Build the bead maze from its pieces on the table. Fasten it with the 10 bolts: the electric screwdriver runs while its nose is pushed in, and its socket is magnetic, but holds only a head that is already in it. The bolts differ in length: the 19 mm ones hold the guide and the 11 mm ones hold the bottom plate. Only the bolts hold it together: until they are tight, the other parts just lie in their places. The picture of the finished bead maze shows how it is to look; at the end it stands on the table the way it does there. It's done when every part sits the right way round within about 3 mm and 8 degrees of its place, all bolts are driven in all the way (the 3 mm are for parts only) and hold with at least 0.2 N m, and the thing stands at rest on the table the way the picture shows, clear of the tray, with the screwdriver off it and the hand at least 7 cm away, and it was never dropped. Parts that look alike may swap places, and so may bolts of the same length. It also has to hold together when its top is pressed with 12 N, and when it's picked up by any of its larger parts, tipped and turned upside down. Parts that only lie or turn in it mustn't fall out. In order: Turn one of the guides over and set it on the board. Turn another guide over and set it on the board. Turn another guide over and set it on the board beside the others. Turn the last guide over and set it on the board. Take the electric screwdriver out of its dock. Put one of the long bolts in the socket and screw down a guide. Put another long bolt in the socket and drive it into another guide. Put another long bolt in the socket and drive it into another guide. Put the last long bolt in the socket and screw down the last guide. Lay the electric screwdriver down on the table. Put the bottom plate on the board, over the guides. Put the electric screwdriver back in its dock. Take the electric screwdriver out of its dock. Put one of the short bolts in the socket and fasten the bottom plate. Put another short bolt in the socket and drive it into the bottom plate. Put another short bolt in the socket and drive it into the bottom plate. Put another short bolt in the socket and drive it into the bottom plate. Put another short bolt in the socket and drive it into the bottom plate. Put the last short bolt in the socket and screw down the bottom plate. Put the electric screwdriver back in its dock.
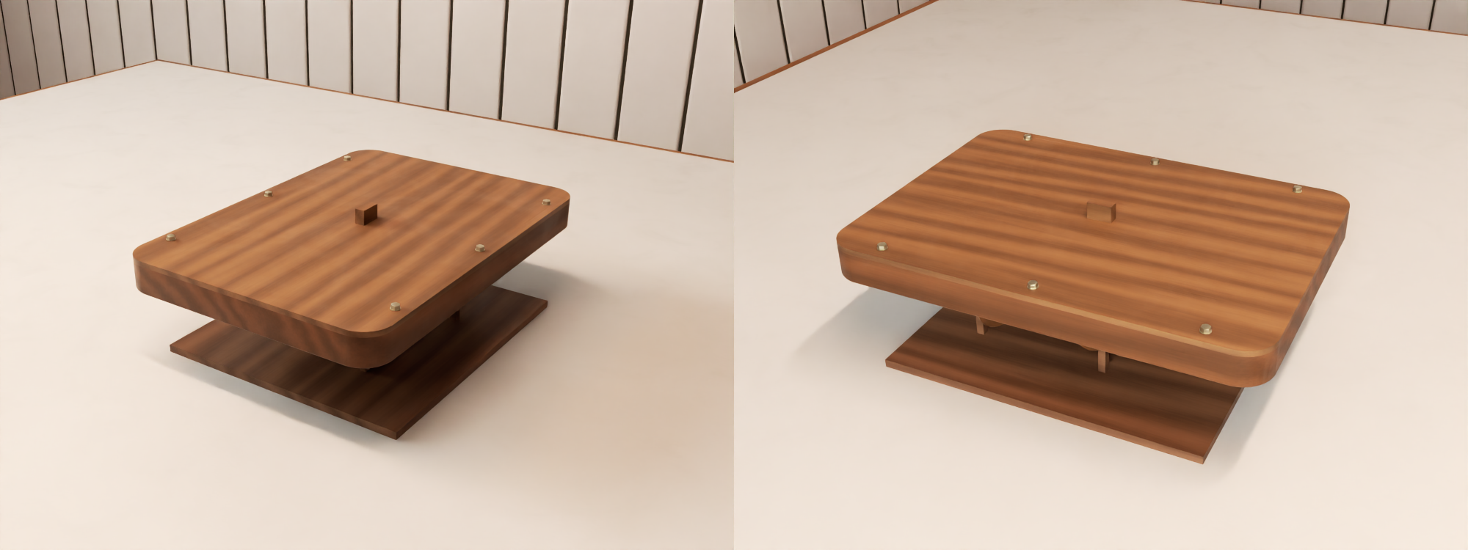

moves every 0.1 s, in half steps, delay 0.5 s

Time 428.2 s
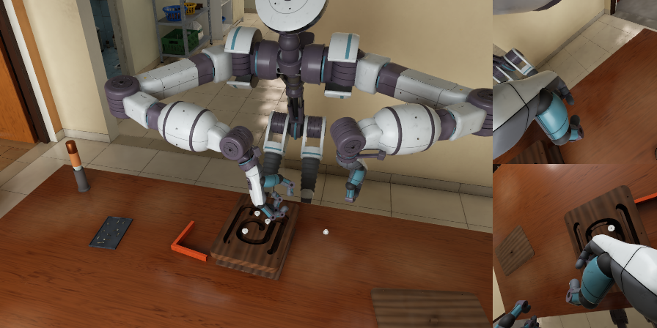C535 R534702489592539505469581450016t524533633i525584636m509554593e397642558 L582706495491595471451470418015t524467633i526417635m509446592e677640516

R500500500 L474540525511574481500e419456450
L475544527513570481500e418474452
L475544523511566481500e413474457
L480542518510554484500
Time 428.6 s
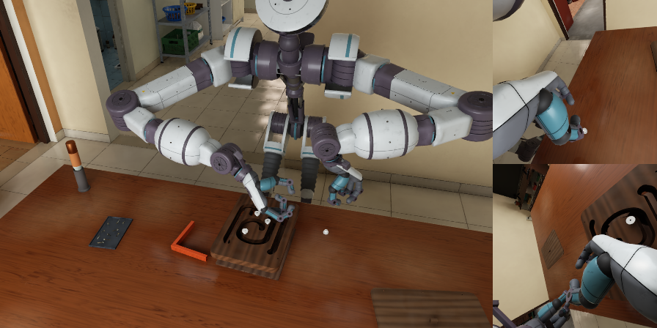C535 R536698487600505495493573432016t524533633i525584636m509554593e391662572 L576715500487597481413479455015t524467633i526417635m509446592e667639507

L485548516507538488500
L492548511504520494500
L497544504501508497500e479522488
L501534502500502500500
